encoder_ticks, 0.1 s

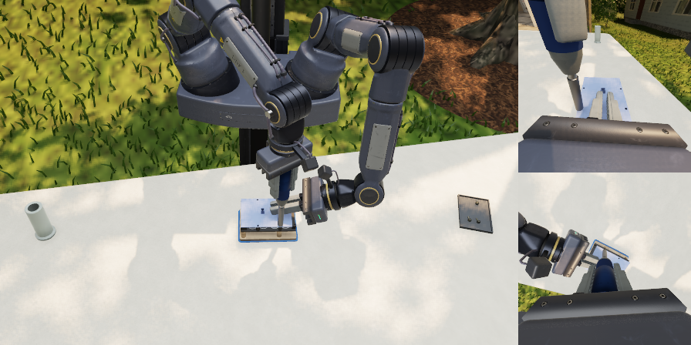R joints -34 58 -2 70 -17 64 5, 508 74 176, -1 0 -100, 60 -80 0, 33. L joints 7 65 -13 93 68 68 20, 465 61 64, -1 -94 -35, -100 1 -1, 7. Torso joints 527. Base. Camera 1233 56 920, -72 -3 -69, -5 100 0
1665,2713,2026,2847,1856,2775,2102,33,2129,2789,1895,3111,2827,2818,2276,7,527,0,0,2048

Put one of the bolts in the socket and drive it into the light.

1667,2715,2026,2854,1856,2764,2102,0,2131,2791,1895,3110,2827,2818,2274,9,527,0,0,2048
